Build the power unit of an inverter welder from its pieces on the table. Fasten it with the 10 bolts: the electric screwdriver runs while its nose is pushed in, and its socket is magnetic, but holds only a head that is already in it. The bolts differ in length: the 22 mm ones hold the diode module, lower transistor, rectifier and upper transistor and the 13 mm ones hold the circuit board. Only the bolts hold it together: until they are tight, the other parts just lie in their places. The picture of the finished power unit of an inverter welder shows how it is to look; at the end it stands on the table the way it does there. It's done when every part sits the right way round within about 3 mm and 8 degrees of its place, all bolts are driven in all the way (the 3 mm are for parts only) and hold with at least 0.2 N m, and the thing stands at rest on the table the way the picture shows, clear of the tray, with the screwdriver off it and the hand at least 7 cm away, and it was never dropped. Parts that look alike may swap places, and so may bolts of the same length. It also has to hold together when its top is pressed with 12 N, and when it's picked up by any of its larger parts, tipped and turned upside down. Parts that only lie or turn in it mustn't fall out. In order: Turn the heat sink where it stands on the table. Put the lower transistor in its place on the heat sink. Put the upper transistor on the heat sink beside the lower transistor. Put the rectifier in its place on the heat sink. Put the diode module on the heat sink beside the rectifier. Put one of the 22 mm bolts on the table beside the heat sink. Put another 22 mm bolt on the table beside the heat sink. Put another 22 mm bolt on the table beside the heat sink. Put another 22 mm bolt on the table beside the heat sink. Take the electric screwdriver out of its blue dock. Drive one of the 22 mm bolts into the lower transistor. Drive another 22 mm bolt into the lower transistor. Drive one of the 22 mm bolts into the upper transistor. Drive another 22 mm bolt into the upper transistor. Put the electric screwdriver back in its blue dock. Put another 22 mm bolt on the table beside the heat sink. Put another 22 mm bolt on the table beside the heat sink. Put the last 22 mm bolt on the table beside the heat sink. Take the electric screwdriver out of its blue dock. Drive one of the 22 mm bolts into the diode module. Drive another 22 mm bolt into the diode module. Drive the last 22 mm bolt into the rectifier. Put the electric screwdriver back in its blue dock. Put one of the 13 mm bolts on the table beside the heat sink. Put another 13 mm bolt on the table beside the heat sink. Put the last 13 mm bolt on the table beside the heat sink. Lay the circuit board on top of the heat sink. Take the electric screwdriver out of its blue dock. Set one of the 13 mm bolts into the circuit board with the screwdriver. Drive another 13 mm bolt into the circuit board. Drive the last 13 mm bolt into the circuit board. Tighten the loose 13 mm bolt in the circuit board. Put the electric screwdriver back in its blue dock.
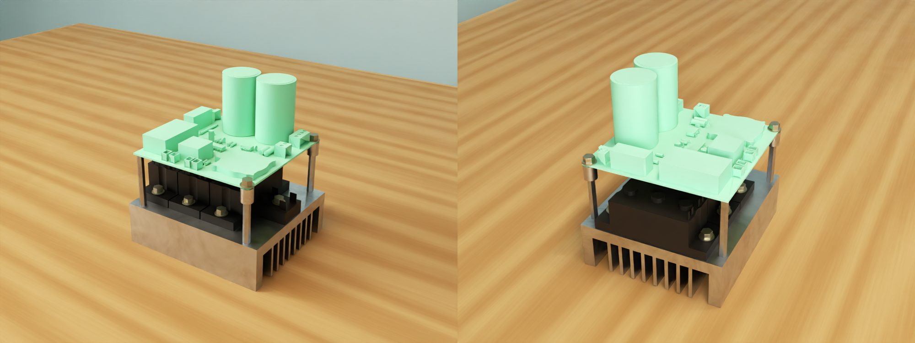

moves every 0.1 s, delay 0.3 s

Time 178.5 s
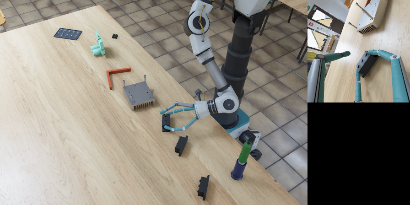C547 R514778485408539500539592495064t500464700i535518700m465518700e548697550

Ri453496487
Rm547497487
Rt500495500i457499489m543500489
R500502501t500494500i458501489m541501489e500503503
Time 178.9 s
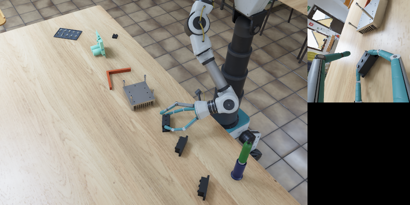C547 R514778485408539500539592495064t500464700i535518700m465518700e549698550

Rm541501489
Ri459501489m540501489
Rm540502490
Ri460502490m540502490
Rt500497500i462503491m538504491
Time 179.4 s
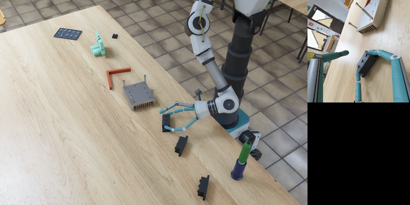C547 R514778485408539500539592495068t500458700i535519700m465519700e549699551

R500501501t500496500i464505491m535505491e499504504
Ri465505492m534506492
Rt500498500i466504492m533505492
R499502501i467504493m532504493
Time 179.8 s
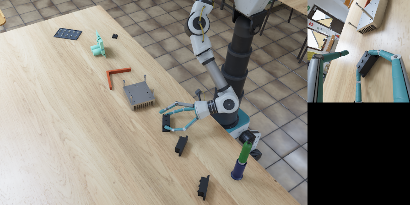C547 R514778485408539500539592495069t500457700i535520699m465519699e549699551

Ri468503493
Ri469503494m531503494
Rm530503494
Ri470503495m529503495
Ri471503495m528504495
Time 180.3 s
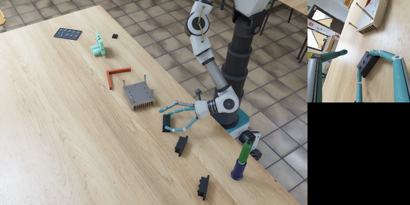C547 R514777485408539500539592495075t500454700i535523699m465523699e549700552

Ri472503495m527504495
Ri473503496m526504496
Ri474504496m525504496
Ri475504496m524504496
Ri476504496m523504496
Ri477504497m522504497
Rm521504497
Ri478504497m520504497
Ri479504498m519504498
Ri480504498m518504498
Rt500498500i483505498m516505498
Rt500496500i486506499m513506499e501504504
R500501501i488506499m511507499
Ri489506499m509507499
Ri490505499m508506499
R500502501i492505499m507505499
Ri494504500m505504500
Ri495503500m504503500
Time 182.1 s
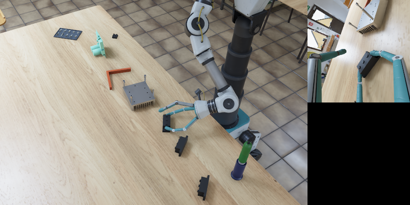C547 R514777485408539500539592495079t500450700i536525699m464526699e549700553

Ri496503500m503502500
Ri497502500m503502500
Ri499502500m501501500
Ri500501500m500500499
